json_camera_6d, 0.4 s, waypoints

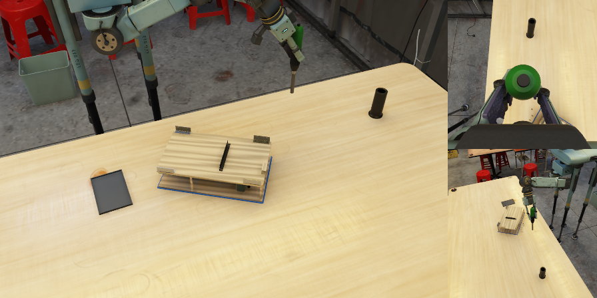R 210 -282 1267, 52 49 70, 34 63 -69, 30. Base. Camera 1713, -3 -73 -68
{"arm": {"position": [0.210, -0.282, 1.267], "rotation": [0.783, -0.601, -0.162, 0.343, 0.634, -0.693], "gripper": 0.030}, "base": [0.000, 0.000, 0.000]}

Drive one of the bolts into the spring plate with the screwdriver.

{"arm": {"position": [0.210, -0.283, 1.267], "rotation": [0.783, -0.601, -0.163, 0.343, 0.634, -0.693], "gripper": 0.001}, "base": [-0.006, -0.043, -0.001]}
